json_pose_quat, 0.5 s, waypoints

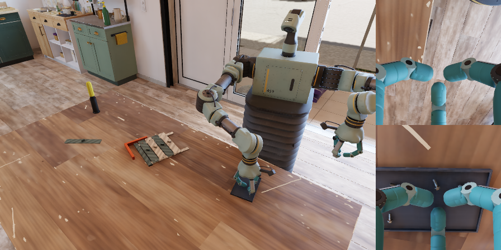R 541 -13 15, 0 9 -100, 85 -52 -4, 15, tips 0 -15 132, 14 8 132, -14 8 133. L 369 296 173, 0 -1 -100, -88 -47 0, 15, tips 0 15 132, 13 -8 133, -14 -8 133. Base. Camera 1307 92 844, -74 -38 -56, -44 90 -3
{"right": {"position": [0.541, -0.013, 0.015], "rotation": [0.038, -0.871, -0.490, -0.022], "gripper": 0.015, "thumb": [0.000, -0.015, 0.132], "index": [0.014, 0.008, 0.132], "middle": [-0.014, 0.008, 0.133]}, "left": {"position": [0.369, 0.296, 0.173], "rotation": [0.001, 0.857, -0.516, 0.003], "gripper": 0.015, "thumb": [0.000, 0.015, 0.132], "index": [0.013, -0.008, 0.133], "middle": [-0.014, -0.008, 0.133]}, "base": [0.000, 0.000, 0.000]}

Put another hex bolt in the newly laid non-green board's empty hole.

{"right": {"position": [0.542, -0.001, 0.007], "rotation": [0.072, -0.854, -0.514, -0.040], "index": [0.013, 0.007, 0.132]}, "left": {"position": [0.369, 0.295, 0.173]}}
